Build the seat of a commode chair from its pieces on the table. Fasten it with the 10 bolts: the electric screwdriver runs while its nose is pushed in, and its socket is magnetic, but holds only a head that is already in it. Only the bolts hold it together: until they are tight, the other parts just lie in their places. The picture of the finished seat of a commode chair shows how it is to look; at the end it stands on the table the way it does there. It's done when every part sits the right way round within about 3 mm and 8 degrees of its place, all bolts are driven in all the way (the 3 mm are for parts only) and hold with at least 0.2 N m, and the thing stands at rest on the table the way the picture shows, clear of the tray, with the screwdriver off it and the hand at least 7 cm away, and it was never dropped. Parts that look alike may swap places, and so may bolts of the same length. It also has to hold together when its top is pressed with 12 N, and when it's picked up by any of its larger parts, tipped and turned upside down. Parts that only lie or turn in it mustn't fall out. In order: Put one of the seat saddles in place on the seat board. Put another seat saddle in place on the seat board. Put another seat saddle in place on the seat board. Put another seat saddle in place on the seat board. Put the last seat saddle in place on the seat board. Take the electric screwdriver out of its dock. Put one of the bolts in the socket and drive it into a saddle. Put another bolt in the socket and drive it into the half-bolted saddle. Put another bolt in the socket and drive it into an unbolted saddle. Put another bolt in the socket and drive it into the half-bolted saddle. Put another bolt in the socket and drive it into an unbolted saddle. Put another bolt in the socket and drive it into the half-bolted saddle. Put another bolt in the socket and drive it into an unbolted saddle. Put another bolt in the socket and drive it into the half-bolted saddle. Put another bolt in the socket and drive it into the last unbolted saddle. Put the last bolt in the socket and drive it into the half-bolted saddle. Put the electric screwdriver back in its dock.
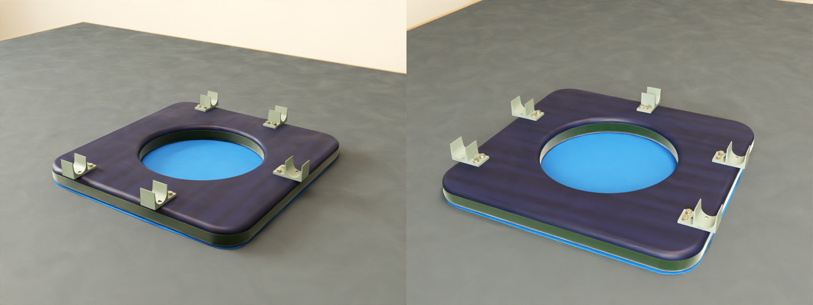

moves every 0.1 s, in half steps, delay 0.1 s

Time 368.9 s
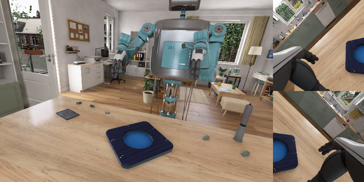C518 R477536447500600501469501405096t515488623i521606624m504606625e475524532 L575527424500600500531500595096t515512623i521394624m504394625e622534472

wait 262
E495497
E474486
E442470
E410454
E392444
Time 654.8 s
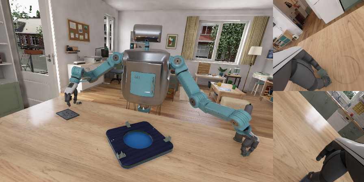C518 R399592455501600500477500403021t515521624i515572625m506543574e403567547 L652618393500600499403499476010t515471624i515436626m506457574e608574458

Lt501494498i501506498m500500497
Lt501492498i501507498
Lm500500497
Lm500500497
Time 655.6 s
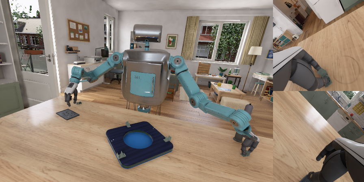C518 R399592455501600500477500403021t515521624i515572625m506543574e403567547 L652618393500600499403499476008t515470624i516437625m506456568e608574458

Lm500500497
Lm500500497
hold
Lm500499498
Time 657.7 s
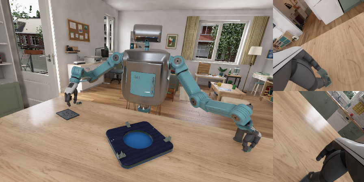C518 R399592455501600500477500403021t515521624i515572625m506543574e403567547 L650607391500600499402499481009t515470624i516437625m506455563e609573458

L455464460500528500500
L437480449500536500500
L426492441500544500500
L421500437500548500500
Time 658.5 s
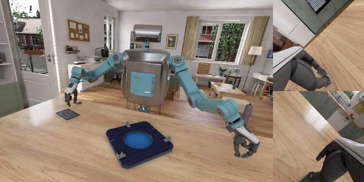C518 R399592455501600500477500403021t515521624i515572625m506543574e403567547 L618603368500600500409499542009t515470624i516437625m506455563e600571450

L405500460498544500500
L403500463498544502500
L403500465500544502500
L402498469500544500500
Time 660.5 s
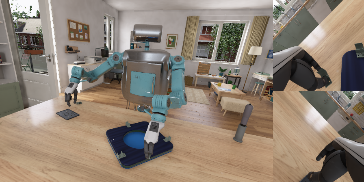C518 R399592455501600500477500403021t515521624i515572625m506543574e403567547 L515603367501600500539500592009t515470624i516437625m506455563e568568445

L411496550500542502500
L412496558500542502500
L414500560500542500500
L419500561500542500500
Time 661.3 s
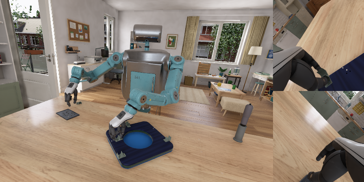C518 R399592455501600500477500403021t515521624i515572625m506543574e403567547 L481603390501600500583499555009t515470624i516437625m506455563e555567447

L471526523500514502500e490498504
L487526510500506500500
L496518503500502500500e505496495
L498512502
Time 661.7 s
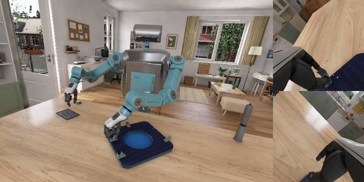C518 R399592455501600500477500403021t515521624i515572625m506543574e403567547 L476608393501600500587499549009t515470624i516437625m506455563e554567448

hold
hold
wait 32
L499502504
L496504511
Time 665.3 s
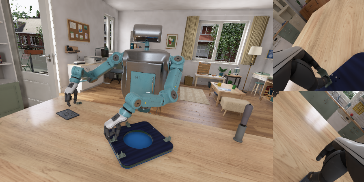C518 R399592455501600500477500403021t515521624i515572625m506543574e403567547 L476609394500600500587500549009t515470624i516437625m506455563e554567448

L493508519
L492510524
L493512519
L496510511
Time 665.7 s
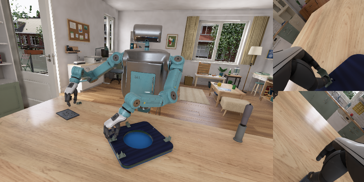C518 R399592455501600500477500403021t515521624i515572625m506543574e403567547 L475610398500600500587500549009t515470624i516437625m506455563e554569450

L499508504
hold
L500504498
hold
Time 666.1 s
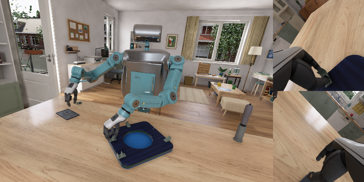C518 R399592455501600500477500403021t515521624i515572625m506543574e403567547 L475612398500600500587500549009t515470624i516437625m506455563e554570450

hold
L498502502
L498502500
L498502498
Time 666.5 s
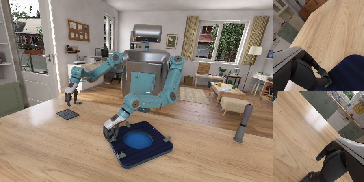C518 R399592455501600500477500403021t515521624i515572625m506543574e403567547 L474612398500600500587499549009t515470624i516437625m506455563e554570450

L499500496
L501502496
L502502498
L500502500
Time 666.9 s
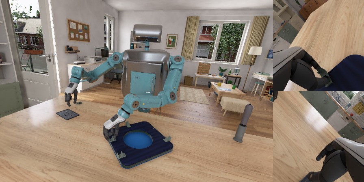C518 R399592455501600500477500403021t515521624i515572625m506543574e403567547 L474612398500600500587500549009t516470624i516438625m506455563e554570450

hold
L498504498
hold
L499502496
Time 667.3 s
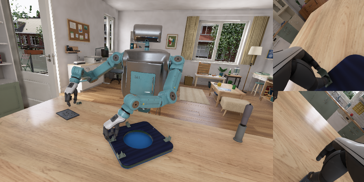C518 R399592455501600500477500403021t515521624i515572625m506543574e403567547 L474612398500600500587500549009t516470624i516438625m506455563e553569450

L502502498i500505498
hold
L500504500
L500504498i501505499
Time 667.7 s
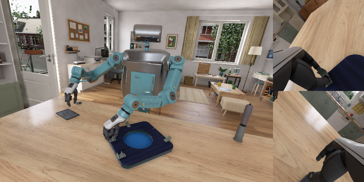C518 R399592455501600500477500403021t515521624i515572625m506543574e403567547 L474612398500600500587500549009t516470624i515438625m506455563e554570450

hold
hold
Lt499493498
hold
hold
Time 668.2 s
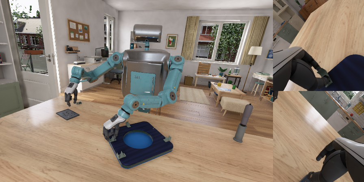C518 R399592455501600500477500403021t515521624i515572625m506543574e403567547 L474612398500600500587500549009t516470624i516438625m506455563e553570450

hold
hold
Le486510514
hold
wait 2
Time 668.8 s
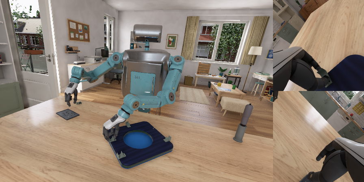C518 R399592455501600500477500403021t515521624i515572625m506543574e403567547 L474612398500600500587500549009t516470624i516438625m506455563e552571452

hold
hold
hold
hold
hold
hold
hold
hold
hold
hold
hold
hold
hold
hold
hold
hold
hold
hold
hold
hold
hold
hold
hold
hold
hold
hold
hold
hold
hold
hold
hold
hold
hold
hold
hold
hold
hold
hold
hold
hold
hold
hold
hold
hold
hold
hold
Lt499492498
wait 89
Lt499493498i500504499
Lt500497499i500502499
Lt500501500i500499500
Lt500501500
Lt500502500i500498500
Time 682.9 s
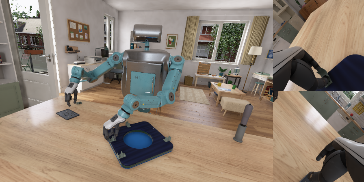C518 R399592455501600500477500403021t515521624i515572625m506543574e403567547 L474613398500600500587499549011t516472624i516436625m506455563e552571452

Li500498500
Lt499504500i500496500
L498502500i500497500
Lt499504500
hold
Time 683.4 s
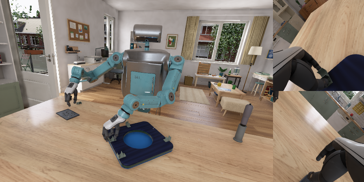C518 R399592455501600500477500403021t515521624i515572625m506543574e403567547 L474613398500600500587499549015t516474624i516433625m506455563e552571452

Lt500503500
L500498500t500503501
L500494500e505496493
L500484500e510490486
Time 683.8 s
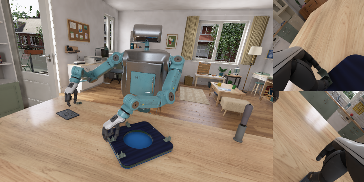C518 R399592455501600500477500403021t515521624i515572625m506544574e403567547 L474612398501600500587499549019t515477624i516433625m506455563e552570451

L500472500t500499500i500499500m500501505
L502464500i500498500m500500506
L500460500m500500506
L500464500m500500506
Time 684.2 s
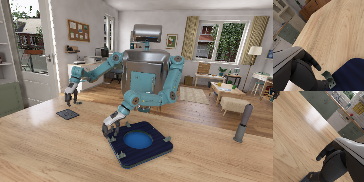C518 R399592455501600500477500403021t515521624i515572625m506544574e403567547 L474605398500600500587500549019t515477624i516431625m506456569e553568449

L500474500m500501504
L500486500m500501503
Lm500500502
hold
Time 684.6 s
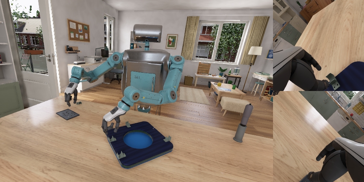C518 R399592455501600500477500403021t515521624i515572625m506544574e403567547 L474602398500600500587500549018t515477624i516430625m506457574e553567448

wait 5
B497502500
B489507500
B479515500
B469522500
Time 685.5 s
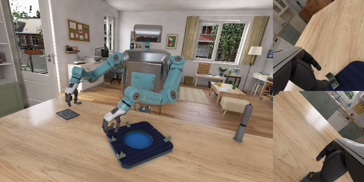C518 R401593456501600500477501403021t515521624i515572625m506544574e407567551 L476602400501600500587499549018t515477624i516430625m506456574e557567452

B460528500
B454532500
B450535500
B448536500
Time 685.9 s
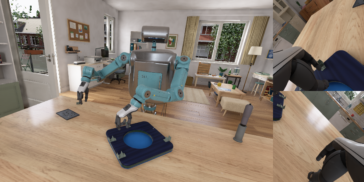C518 R422592472501600500477500403021t515521624i515572625m506544574e426567565 L497602415500600500587499549018t515477624i516430625m506456574e576567466

B448536500
B451534500
B456530500
B464525500
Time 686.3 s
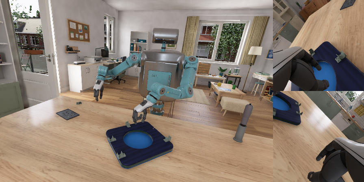C518 R441592487501600500477500403021t515521624i515572625m506544574e447567581 L516602430500600500587500549018t515477624i516430625m506456574e597567482

B472519500
B482512500
B492505500
hold
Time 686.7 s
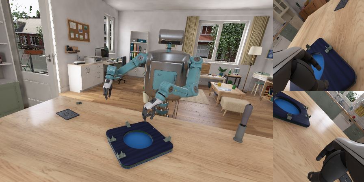C518 R451592495500600500477500403021t515521624i515572625m506544574e455567587 L527602438500600500587500549018t515477624i516430625m506456574e605567488

hold
hold
hold
hold
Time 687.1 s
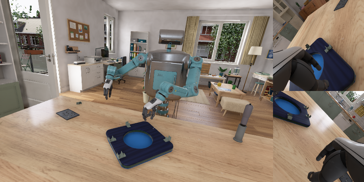C518 R451592494501600500477500403021t515521624i515572625m506544574e455567587 L526602437500600500587500549018t515477624i516430625m506456574e605567488

hold
hold
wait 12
E487500
E464500
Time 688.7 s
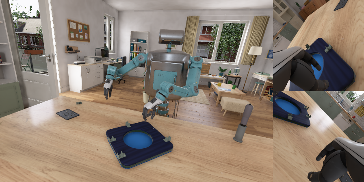C518 R451592494501600500477500403021t515521624i515572625m506544574e455567587 L526602438500600500587500549018t515477624i516430625m506456574e605567488

E443500
E441500
E459500
hold
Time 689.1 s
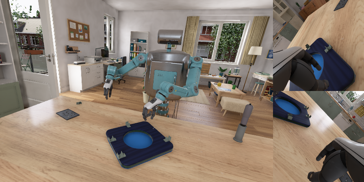C518 R451592494501600500477500403021t515521624i515572625m506544574e455567587 L526602438500600500587500549018t515477624i516430625m506456574e605567488

hold
hold
hold
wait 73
R496500502
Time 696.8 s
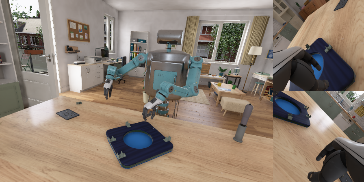C518 R451592494501600500477500403021t515521624i515572625m506544574e455567587 L526602438500600500587500549018t515477624i516430625m506456574e605567488

R489502505502502504500
R474504510502506510500
R454508516505512515500
R437510521507516521500
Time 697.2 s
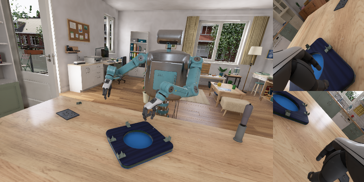C518 R445593496495600502473501404021t515521624i515572625m506544574e454566589 L526602438500600500587500549018t515477624i516430625m506456574e605567488

R424514525510518526500
R416516528511520530500
R413518532511520530500
R414518534513520529500
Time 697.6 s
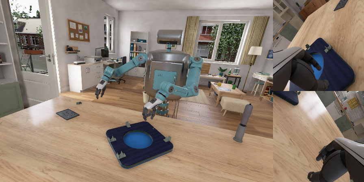C518 R425597504474596513458501409021t515521624i515572625m506544574e453563591 L526602438500600500587500549018t515477624i516430625m506456574e605567488

R415518531515520528500
R414516529516522530500
R414518527517522529500
R414518527517520528500
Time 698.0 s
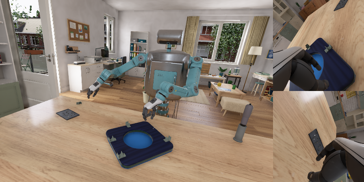C518 R406600511458586530444501417021t515521624i515572625m506544574e452562589 L526602438500600500587500549018t515477624i516430625m506456574e605567488

R411518526518520525500
R415520526518520525500
R429526523516516521500
R448532516514512516500
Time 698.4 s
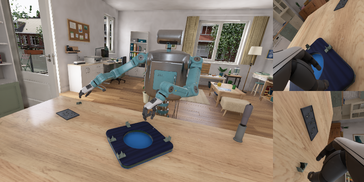C518 R389605517450574545433501425021t515521624i515572625m506544574e452563583 L526602438500600500587500549018t515477624i516430625m506456574e605567488

R466534508509508509500
R482534504504504505500
R492526501
R500518500
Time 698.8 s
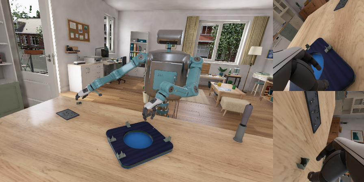C518 R386610518450571549431501428021t515521624i515572625m506544574e454566579 L526602438500600500587500549018t515477624i516430625m506456574e605567488

hold
R500502500
hold
hold
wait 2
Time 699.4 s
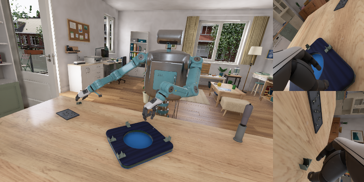C518 R386611518449571549431501427021t515521624i515572625m506544574e454566579 L526602438500600500587500549018t515477624i516430625m506456574e605567488

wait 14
R500502500
R500508500501500502500
R498516501
R498524501502500504500
R498528501
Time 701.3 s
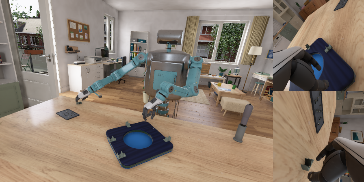C518 R385615518448570550431500427021t515521624i515572625m506544574e455567578 L526602438500600500587500549018t515477624i516430625m506456574e605567488

R500528500
R499522503503500501500
R501516502
R500510500
